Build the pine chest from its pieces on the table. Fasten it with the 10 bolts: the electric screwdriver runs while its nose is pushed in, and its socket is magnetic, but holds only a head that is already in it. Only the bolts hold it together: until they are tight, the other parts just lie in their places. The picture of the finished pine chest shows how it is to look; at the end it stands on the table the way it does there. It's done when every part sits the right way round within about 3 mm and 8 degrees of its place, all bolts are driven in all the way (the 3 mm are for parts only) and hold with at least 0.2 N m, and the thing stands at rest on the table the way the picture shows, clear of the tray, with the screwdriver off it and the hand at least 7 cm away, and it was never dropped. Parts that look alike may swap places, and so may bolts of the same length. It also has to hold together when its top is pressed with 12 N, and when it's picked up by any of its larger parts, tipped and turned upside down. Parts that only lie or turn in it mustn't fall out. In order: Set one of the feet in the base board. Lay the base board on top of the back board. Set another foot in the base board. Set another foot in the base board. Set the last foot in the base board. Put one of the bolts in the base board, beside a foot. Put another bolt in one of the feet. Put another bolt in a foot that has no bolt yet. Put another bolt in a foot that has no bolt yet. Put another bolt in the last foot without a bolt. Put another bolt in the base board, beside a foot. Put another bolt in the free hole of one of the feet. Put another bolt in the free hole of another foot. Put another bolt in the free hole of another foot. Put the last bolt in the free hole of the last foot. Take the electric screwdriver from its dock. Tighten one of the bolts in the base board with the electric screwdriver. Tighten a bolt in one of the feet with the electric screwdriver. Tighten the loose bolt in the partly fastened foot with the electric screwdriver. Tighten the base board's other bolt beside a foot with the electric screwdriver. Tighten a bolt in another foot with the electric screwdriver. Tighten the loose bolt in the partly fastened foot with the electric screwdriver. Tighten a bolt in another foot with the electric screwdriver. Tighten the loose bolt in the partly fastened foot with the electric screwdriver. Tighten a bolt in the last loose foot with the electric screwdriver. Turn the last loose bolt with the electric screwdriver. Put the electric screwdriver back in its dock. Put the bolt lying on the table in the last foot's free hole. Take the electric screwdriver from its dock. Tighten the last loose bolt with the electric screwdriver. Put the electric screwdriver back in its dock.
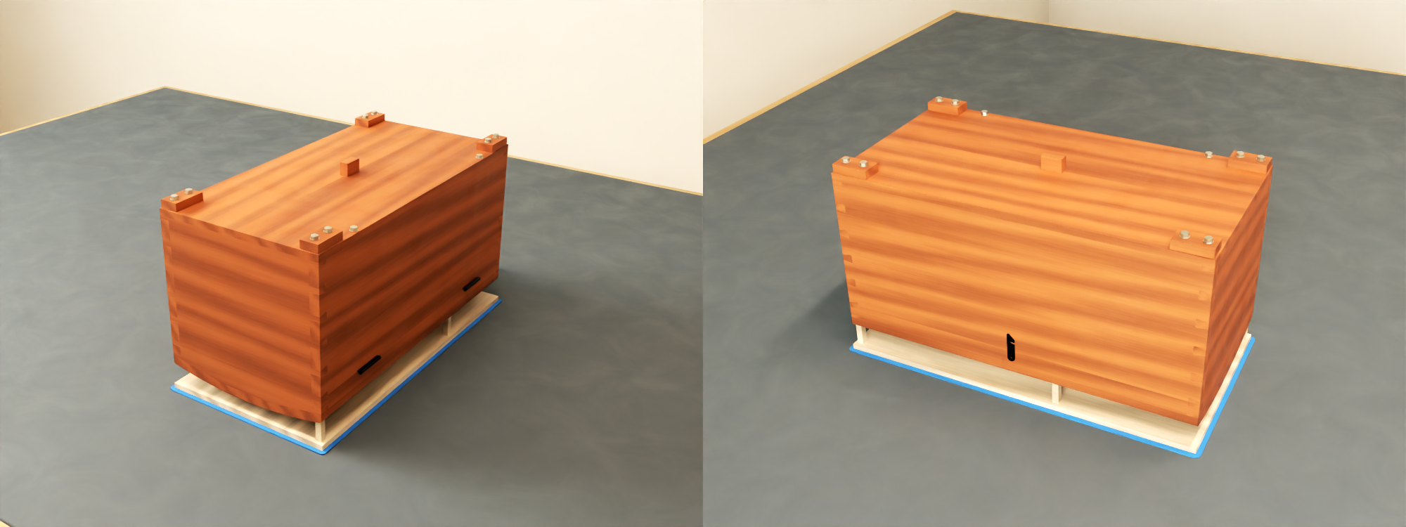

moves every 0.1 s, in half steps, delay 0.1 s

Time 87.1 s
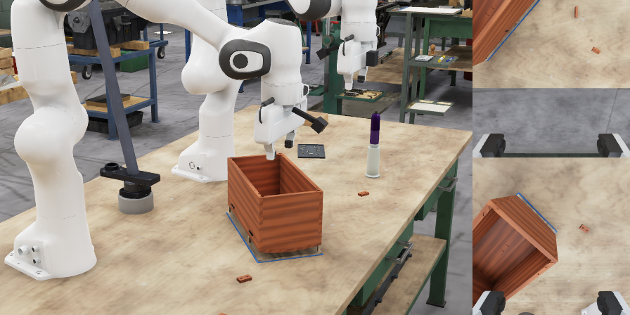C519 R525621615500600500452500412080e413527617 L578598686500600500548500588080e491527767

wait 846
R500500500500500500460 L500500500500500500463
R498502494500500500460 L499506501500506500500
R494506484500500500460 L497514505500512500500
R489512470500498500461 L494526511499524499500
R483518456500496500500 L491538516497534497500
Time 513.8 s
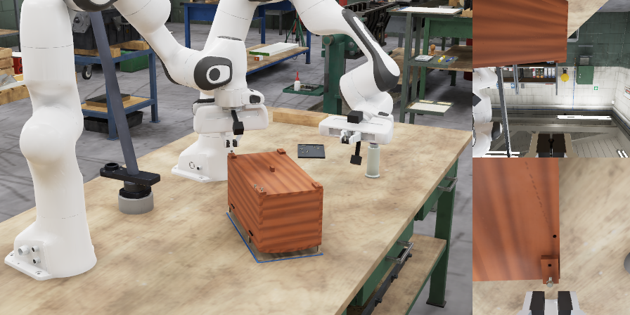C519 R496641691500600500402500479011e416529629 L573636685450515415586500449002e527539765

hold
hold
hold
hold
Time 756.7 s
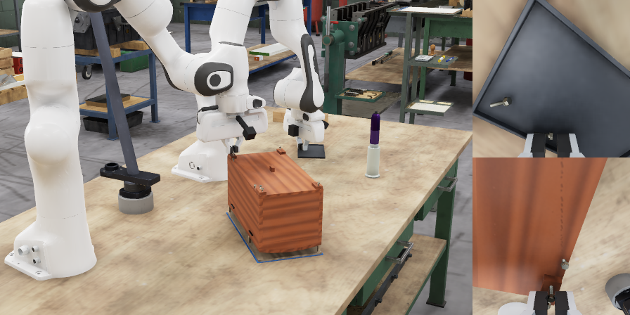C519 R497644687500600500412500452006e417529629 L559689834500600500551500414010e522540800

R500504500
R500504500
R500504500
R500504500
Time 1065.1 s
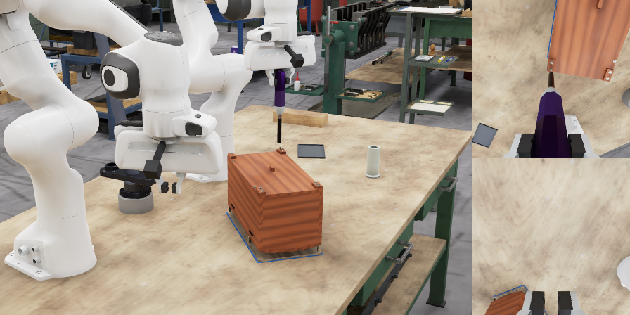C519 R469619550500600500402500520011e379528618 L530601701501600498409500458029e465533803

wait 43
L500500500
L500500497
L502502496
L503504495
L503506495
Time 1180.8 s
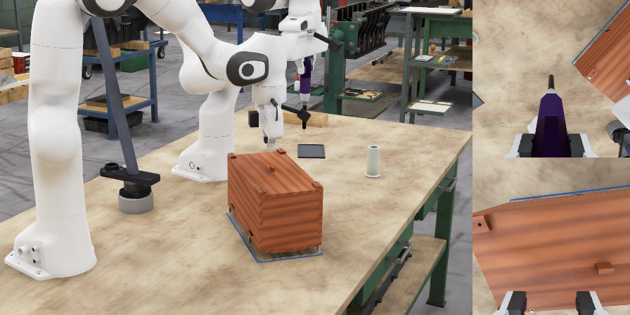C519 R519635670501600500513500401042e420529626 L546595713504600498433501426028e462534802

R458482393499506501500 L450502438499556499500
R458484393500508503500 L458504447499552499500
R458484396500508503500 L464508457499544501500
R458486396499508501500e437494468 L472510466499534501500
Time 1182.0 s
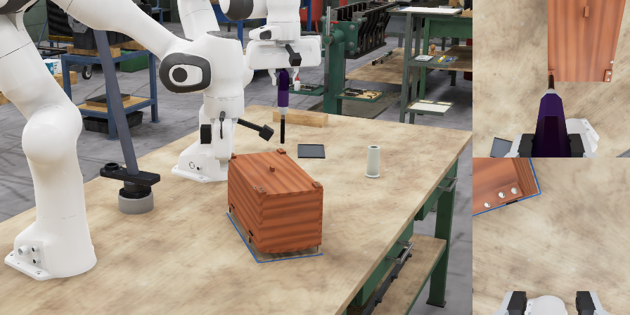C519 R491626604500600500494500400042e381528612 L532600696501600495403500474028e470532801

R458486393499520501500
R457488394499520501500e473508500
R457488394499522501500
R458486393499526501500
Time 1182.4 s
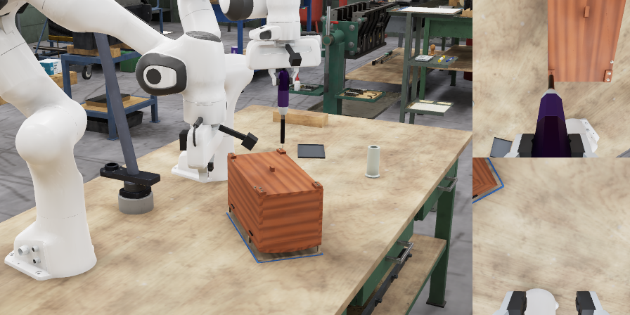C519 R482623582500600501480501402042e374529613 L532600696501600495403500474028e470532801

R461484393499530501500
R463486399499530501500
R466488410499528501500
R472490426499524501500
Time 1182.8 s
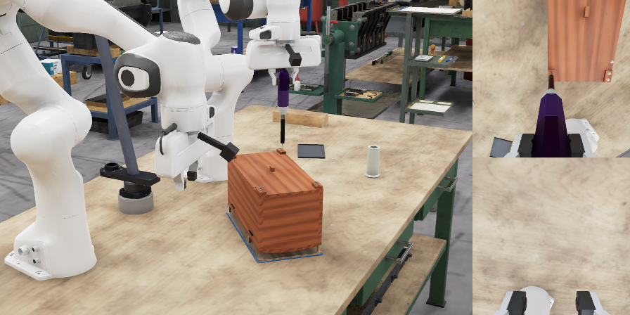C519 R474621561500600501460501408042e375529614 L532600696501600495403500474028e470532801

R478492445497520500500
R485496462497514500500
R492496475499508501500
hold
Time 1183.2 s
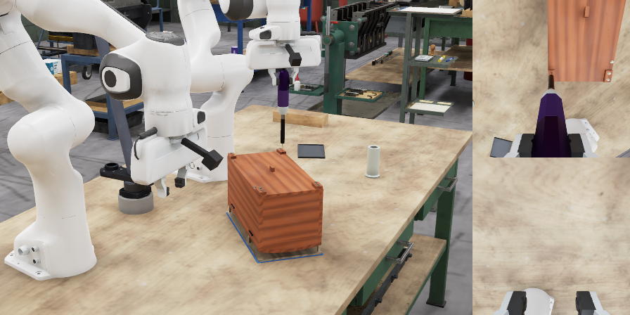C519 R469619550500600500449500414042e376529614 L532600696501600495403500474028e470532801

hold
hold
hold
hold
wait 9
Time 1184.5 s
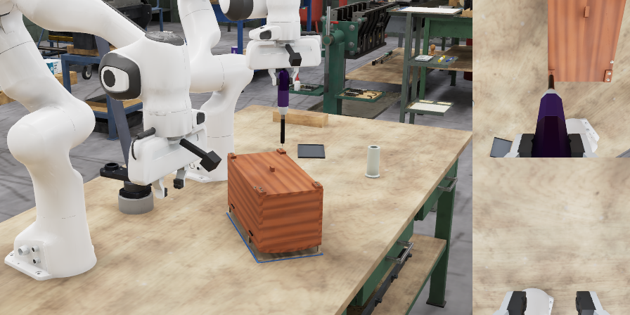C519 R469619550500600500448500414042e376529614 L532600696501600495403500474028e470532801

hold
hold
hold
hold
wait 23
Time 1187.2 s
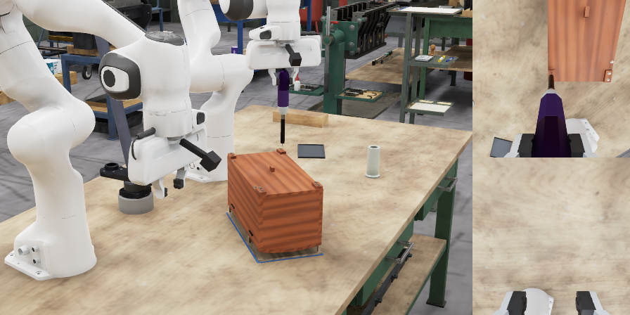C519 R469619550500600500448500414042e376529614 L532600696501600495403500474028e470532801

hold
hold
hold
hold
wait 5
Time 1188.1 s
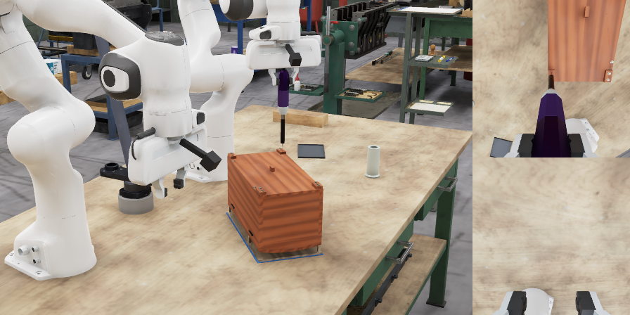C519 R469619550500600500448500414042e376529614 L532600696501600495403500474028e470532801

hold
hold
hold
hold
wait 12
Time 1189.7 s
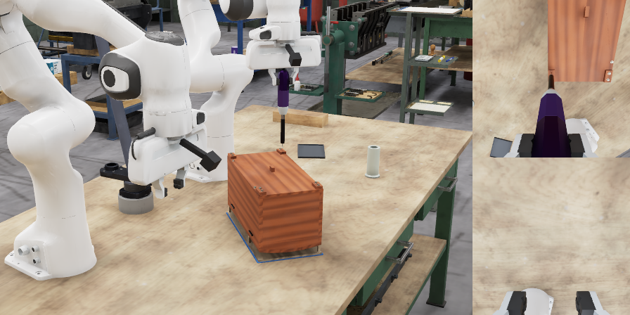C519 R469619550500600500448500414042e376529614 L532600696501600495403500474028e470532801

hold
hold
hold
hold
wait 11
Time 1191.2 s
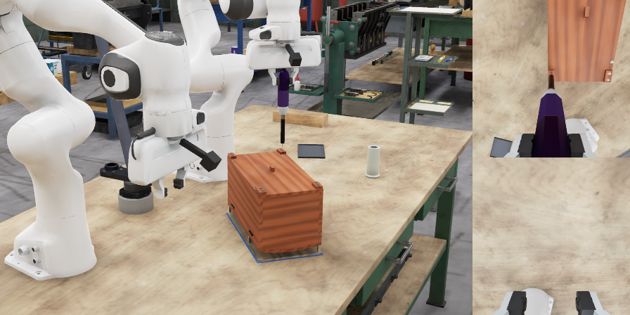C519 R469619550500600500448500414042e376529614 L532600696501600495403500474028e470532801

hold
hold
hold
hold
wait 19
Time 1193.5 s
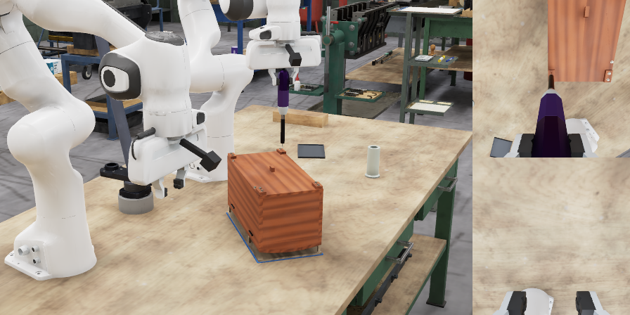C519 R469619550500600500448500414042e376529614 L532600696501600495403500474028e470532801

hold
hold
hold
hold
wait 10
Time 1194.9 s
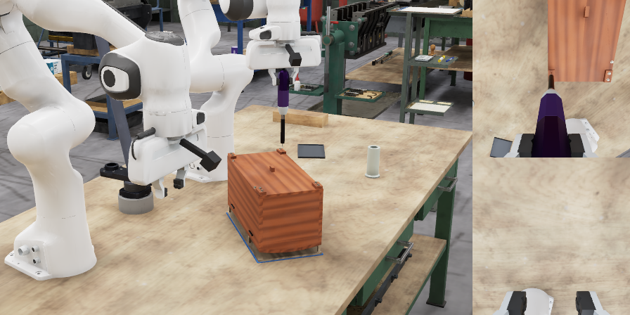C519 R469619550500600500448500414042e376529614 L532600696501600495403500474028e470532801

hold
hold
hold
hold
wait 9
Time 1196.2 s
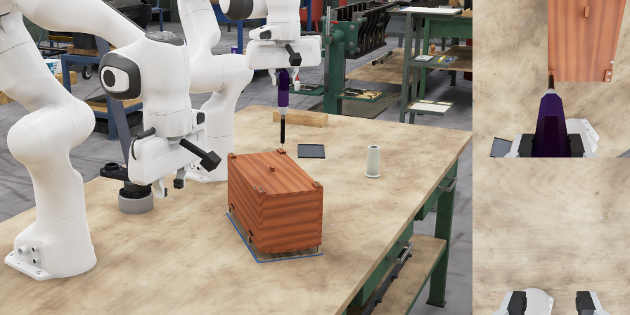C519 R469619550500600500448500414042e376529614 L532600696501600495403500474028e470532801

hold
hold
hold
hold
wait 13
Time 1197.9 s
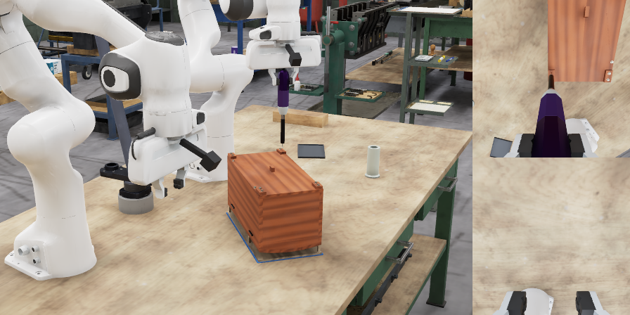C519 R469619550500600500448500414042e376529614 L532600696501600495403500474028e470532801

hold
L500500500
hold
L500502497
L500504497
L500504497
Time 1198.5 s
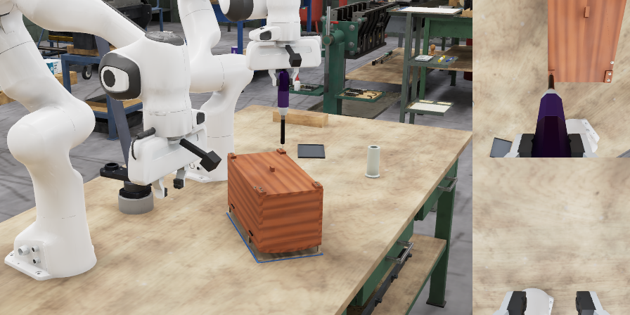C519 R469619550500600500448500414042e376529614 L532600696501600495403500474028e470531801

L500502497
hold
L500502500
hold
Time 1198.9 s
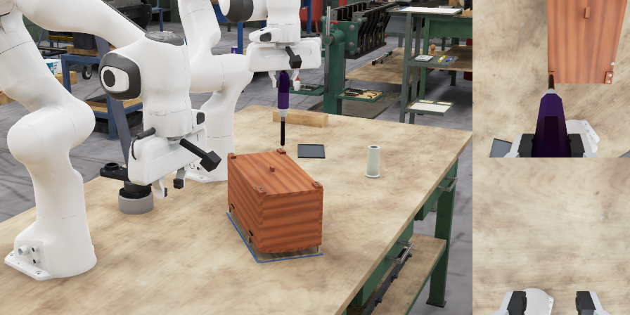C519 R469619550500600500448500414042e376529614 L532601695501600495403500474028e470531800

L501502501
L500502500
L500504500
hold
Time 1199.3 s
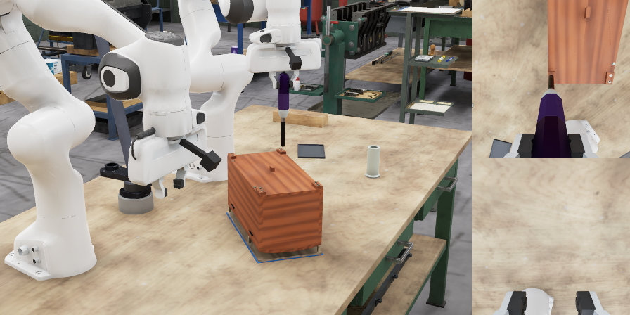C519 R469619550500600500448500414042e376529614 L532602695501600495403500474028e470531800

L500504500
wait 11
L500500500
L500498500
L500494500
hold
L500494500
L500498500
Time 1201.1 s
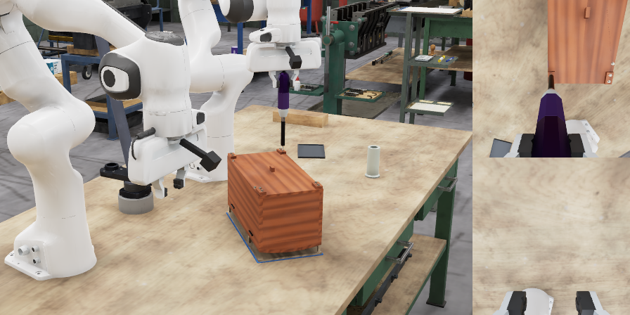C519 R469619550500600500448500414042e376529614 L532601696501600495403500474028e470531800

L500500500
L499504501
L499504501
L500502500
L501502499
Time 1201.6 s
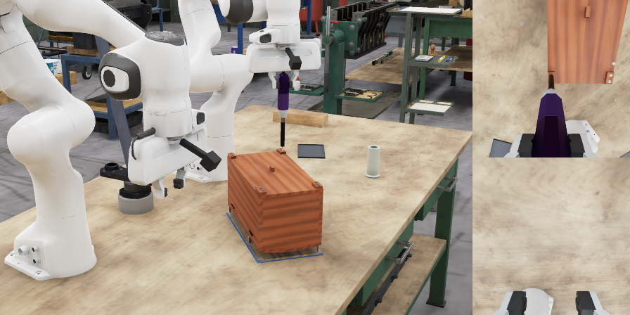C519 R469619550500600500448500414042e376529614 L532602696501600495403500474028e470531801

hold
L500500500
hold
hold
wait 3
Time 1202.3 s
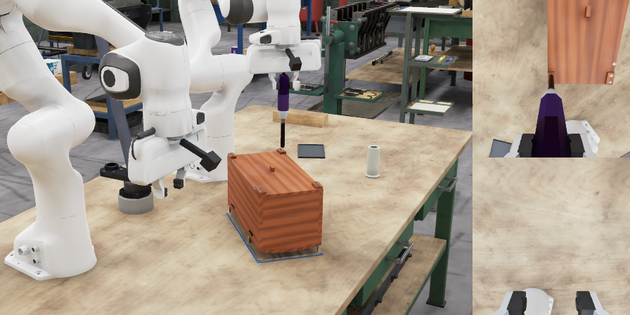C519 R469619550500600500448500414042e376529614 L532602696501600495403500474028e470531800

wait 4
L500500500
L500502500
L500502500
L500504500
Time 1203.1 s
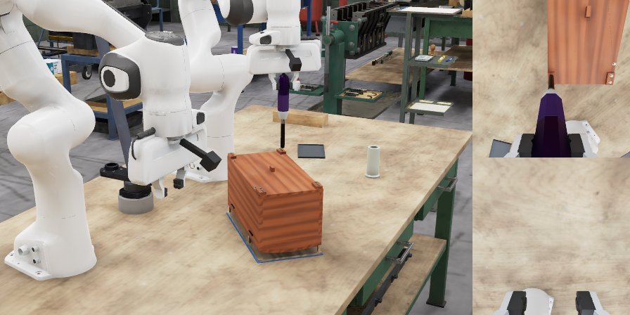C519 R469619550500600500448500414042e376529614 L532603696501600495403500474028e470531800

L499504499
hold
L499500499
L500502500
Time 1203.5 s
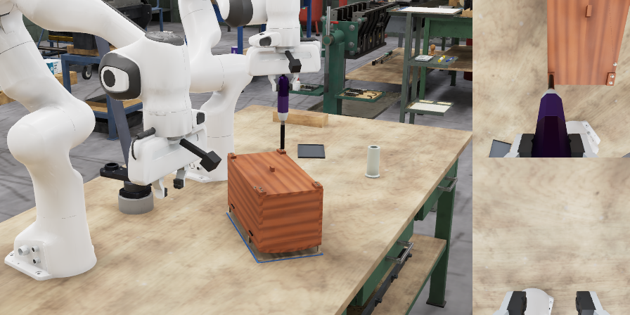C519 R469619550500600500448500414042e376529614 L532604695501600495403500474028e470531800

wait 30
L497502500
hold
hold
L499504499
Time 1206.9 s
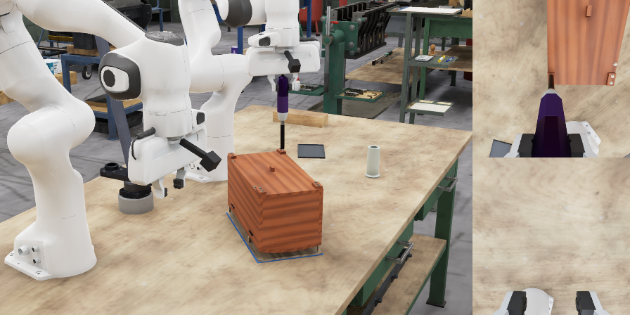C519 R469619550500600500448500414042e376529614 L532604695502600495403501474028e470531800

hold
L497506500
hold
L499506499
L499508499
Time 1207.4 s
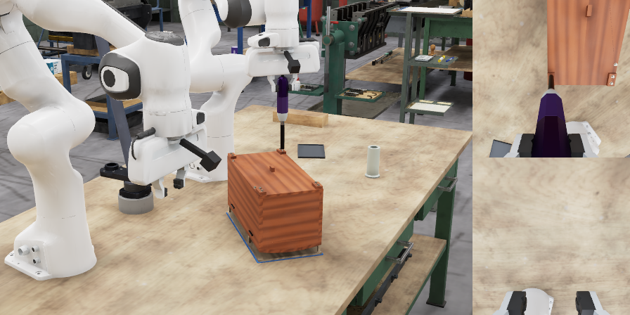C519 R469619550500600500448500414042e376529614 L531604695502600495403501474028e470531800

hold
hold
hold
hold
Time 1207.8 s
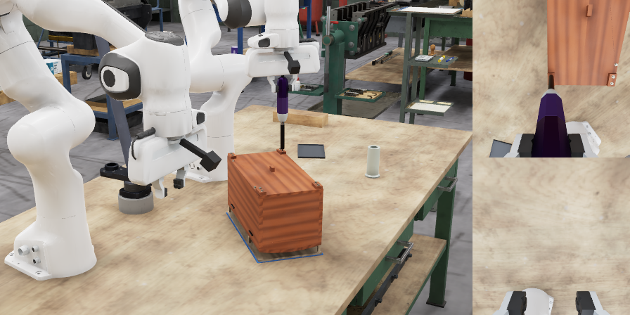C519 R469619550500600500448500414042e376529614 L531604695502600495403501474028e470531800

L500506500
L500506500
hold
hold
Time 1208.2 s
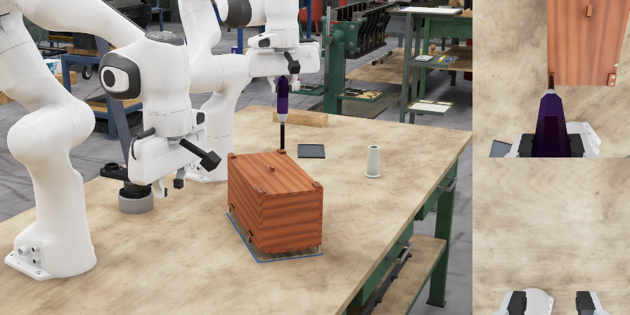C519 R469619550500600500448500414042e376529614 L531604695502600495403501474028e470531800

hold
hold
hold
hold
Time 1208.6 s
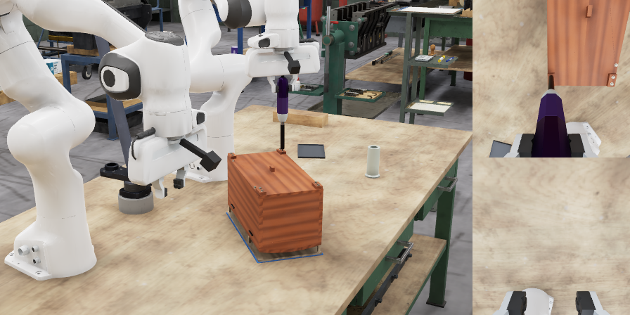C519 R469619550500600500448500414042e376529614 L531604695502600495403501474028e470531800

hold
L499508501
L497504500
hold
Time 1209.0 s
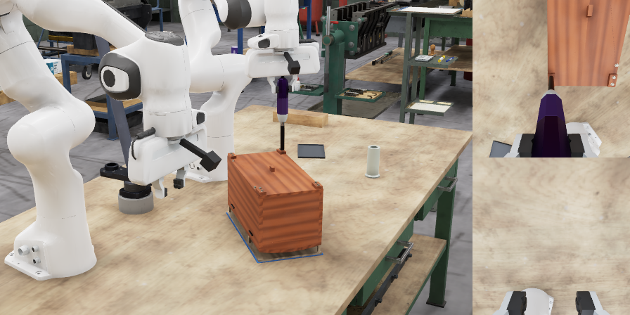C519 R469619550500600500448500414042e376529614 L531605695503600495403502474028e470531800

hold
hold
hold
hold
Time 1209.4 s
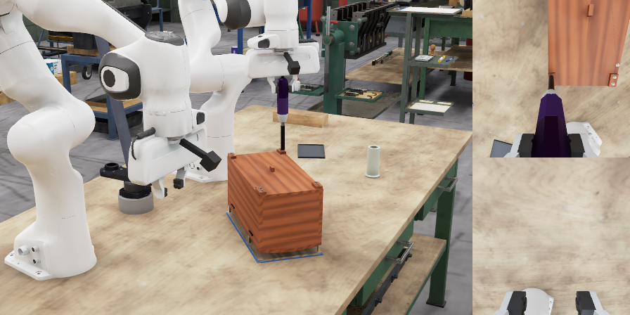C519 R469619550500600500448500414042e376529614 L531605695503600495403502474028e470531800

hold
hold
hold
L497506500
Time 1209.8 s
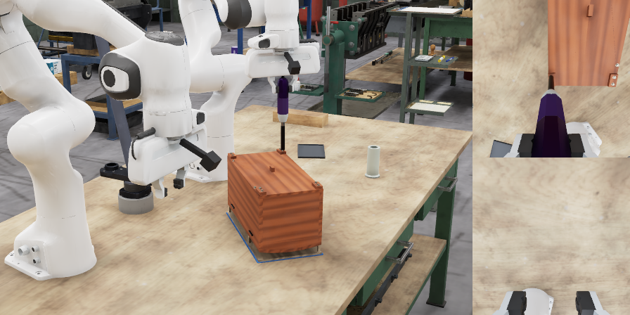C519 R469619550500600500448500414042e376529614 L531605695503600495403502474028e470531800

hold
L497504500
L497504500
L499504501
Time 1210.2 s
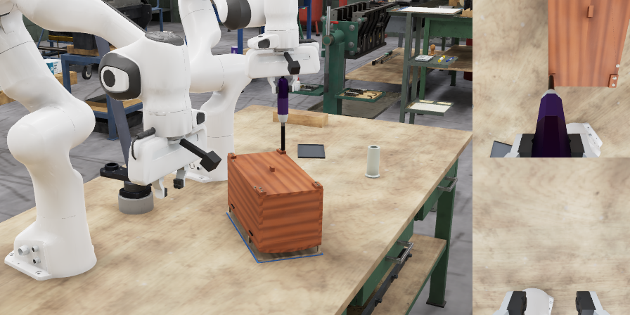C519 R469619550500600500448500414042e376529614 L532605695503600494403501474028e470531800

hold
L496506501
L496504501
L497506500
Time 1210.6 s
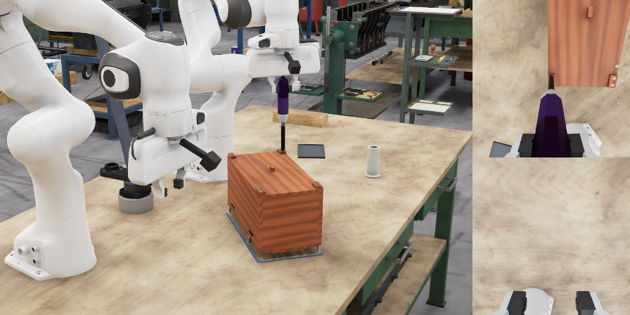C519 R469619550500600500448500414042e376529614 L532605695503600494403502474028e470531800

L497504500
hold
L497506503
L497506503
